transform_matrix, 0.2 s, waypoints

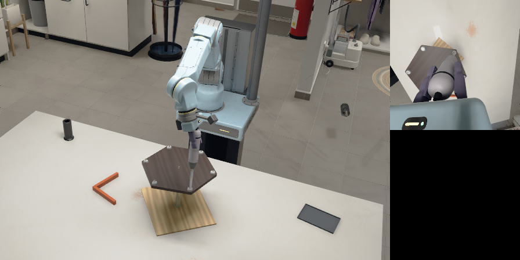R 682 165 385, 17 35 -92, 98 0 18, 34. Base. Camera 1850 564 1266, -79 -27 -56, -36 93 6
matrix: -0.066 0.983 0.170 0.682 0.935 0.002 0.354 0.165 0.347 0.182 -0.920 0.385; gripper: 0.034
base: 0.000 0.000 0.000

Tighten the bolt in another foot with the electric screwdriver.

matrix: -0.090 0.975 0.205 0.672 0.931 0.009 0.364 0.163 0.353 0.224 -0.908 0.382; gripper: 0.001
